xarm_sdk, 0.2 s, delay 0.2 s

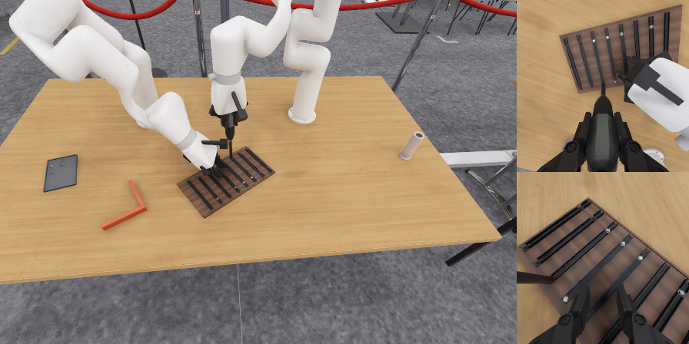R 384 -50 795, 12 60 -79, 98 -19 0, 38. L 314 -4 953, 0 1 -100, 38 -93 -2, 30. Camera 1005 -18 1514, -63 11 -77, 11 99 6
right.set_servo_cartesian([383.9, -49.5, 795.0, 179.7, -37.4, 79.4])
right.set_gripper_position(363)
left.set_servo_cartesian([313.7, -4.4, 953.5, -179.1, 0.0, 22.2])
left.set_gripper_position(282)

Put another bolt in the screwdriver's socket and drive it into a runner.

right.set_servo_cartesian([382.6, -50.2, 792.0, 180.0, -37.2, 79.2])
right.set_gripper_position(358)
left.set_servo_cartesian([311.9, -3.1, 946.6, -178.5, 0.2, 22.2])
left.set_gripper_position(0)
